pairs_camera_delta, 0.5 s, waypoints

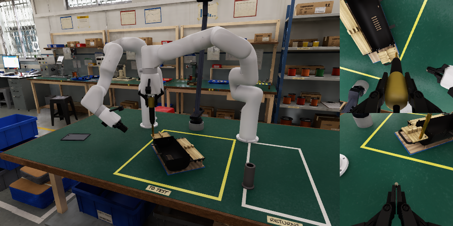R -277 90 1230, 77 62 14, -8 30 -95, 2. L -96 -56 1080, 2 95 30, -100 1 4, 34. Camera 530, -2 -95 -30

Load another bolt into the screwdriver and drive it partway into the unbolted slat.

R: position x=+103 y=-6 z=-7 rotation rx=-1.1 ry=+4.2 rz=-14.4 grip=-2 | L: position x=+1 y=+0 z=+0 rotation rx=-0.1 ry=+0.5 rz=+0.2 grip=-34
